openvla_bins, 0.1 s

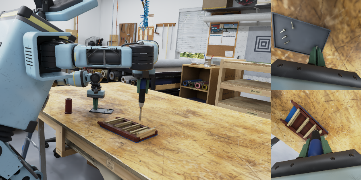R 37 5 1196, -7 98 18, 97 2 23, 32. L -273 120 1560, -7 98 19, -99 -8 7, 2. Base. Camera 447, 6 -98 -19

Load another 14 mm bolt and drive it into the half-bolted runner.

128 129 130 128 128 128 0 128 128 128 128 128 128 8 128 128 128
